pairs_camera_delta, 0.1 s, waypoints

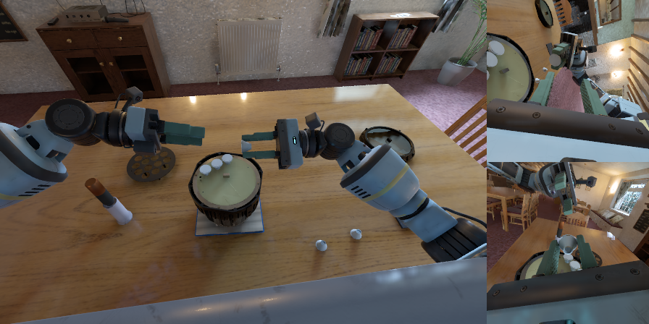R 9 -37 487, -100 5 -3, -6 -97 25, 31. L -95 -52 427, 96 8 28, 29 -20 -94, 46. Base. Camera 629, 0 -66 -75

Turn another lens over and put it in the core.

R: position x=-47 y=-6 z=-36 rotation rx=+1.8 ry=-10.9 rz=+6.0 grip=-30 | L: position x=+0 y=+0 z=+1 rotation rx=+0.0 ry=-0.2 rz=+0.3 | base forward=+0 left=+0 turn_left=+0.0
